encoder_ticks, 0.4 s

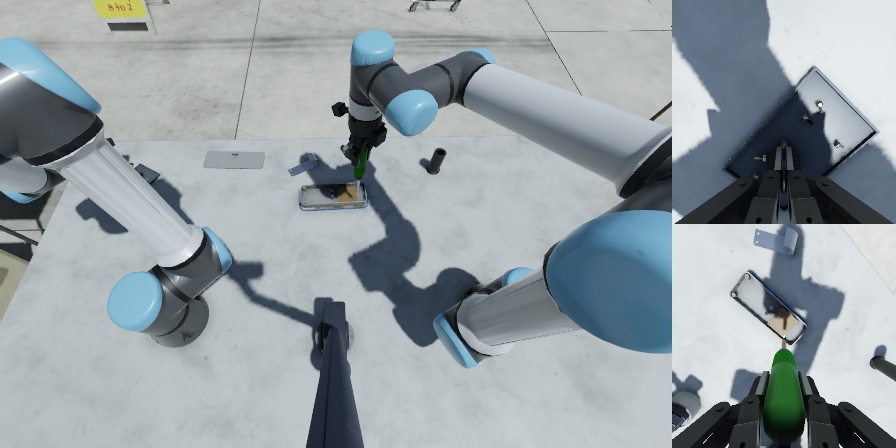R joints 28 0 106 105 90 -15, 416 -76 242, 0 0 -100, 69 -73 0, 31. L joints -46 19 120 139 91 146, 500 690 28, 0 0 -100, 21 -98 0, 2. Camera -96 -1 845, 46 -1 -89, -2 -100 0
2370,2048,3249,3247,3071,1875,31,1519,2265,3412,3628,3078,3705,2

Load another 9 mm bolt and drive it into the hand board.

2370,2048,3248,3245,3071,1875,21,1519,2265,3412,3628,3078,3705,0
